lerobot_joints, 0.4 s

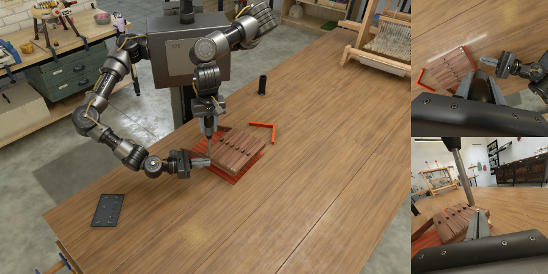R joints 67 34 -102 88 7 34 -115, 541 -10 128, 0 100 -8, 100 0 0, 2. L joints 124 -4 -113 80 -71 37 -7, 533 2 293, 0 0 -100, 0 -100 0, 35. Torso joints 684. Base. Camera 1377 -139 1008, -74 11 -66, 17 98 -3
{"right_j1.pos": 67.1, "right_j2.pos": 33.8, "right_j3.pos": -101.8, "right_j4.pos": 87.7, "right_j5.pos": 7.0, "right_j6.pos": 34.2, "right_j7.pos": -115.1, "right_grip.pos": 1, "left_j1.pos": 123.6, "left_j2.pos": -4.1, "left_j3.pos": -113.5, "left_j4.pos": 80.0, "left_j5.pos": -70.5, "left_j6.pos": 37.4, "left_j7.pos": -6.5, "left_grip.pos": 31, "t1.pos": 683.5, "forward.pos": 0.0, "left.pos": 0.0, "turn_left.pos": 0.0}

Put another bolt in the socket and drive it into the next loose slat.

{"right_j1.pos": 67.1, "right_j2.pos": 33.8, "right_j3.pos": -101.8, "right_j4.pos": 87.8, "right_j5.pos": 7.0, "right_j6.pos": 34.1, "right_j7.pos": -115.1, "right_grip.pos": 0, "left_j1.pos": 122.6, "left_j2.pos": -4.8, "left_j3.pos": -114.5, "left_j4.pos": 78.2, "left_j5.pos": -70.1, "left_j6.pos": 37.3, "left_j7.pos": -7.6, "left_grip.pos": 22, "t1.pos": 683.6, "forward.pos": 0.0, "left.pos": 0.0, "turn_left.pos": 0.0}
